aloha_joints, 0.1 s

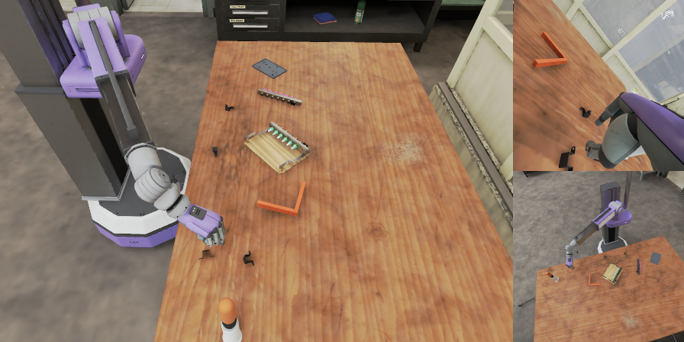R joints 62 84 260 38 -53 -70, 529 -693 841, 11 -19 -97, 97 -17 15, 13, tips 15 25 122, 15 70 123, 6 36 87, -9 31 79, -18 32 71. Torso joints 598. Base. Camera 660 -1154 1655, -2 66 -75, 100 3 0
[1.084, 1.469, 0.260, 0.656, -0.917, -1.217, 0.14, 0.015, 0.025, 0.122, 0.015, 0.070, 0.123, 0.006, 0.036, 0.087, -0.009, 0.031, 0.079, -0.018, 0.032, 0.071, 0.598, 0.000, 0.000, 0.000]

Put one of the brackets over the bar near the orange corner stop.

[1.078, 1.462, 0.265, 0.664, -0.882, -1.049, 0.15, 0.015, 0.024, 0.122, 0.015, 0.071, 0.123, 0.006, 0.036, 0.086, -0.009, 0.031, 0.078, -0.018, 0.033, 0.071, 0.598, 0.000, 0.000, 0.000]
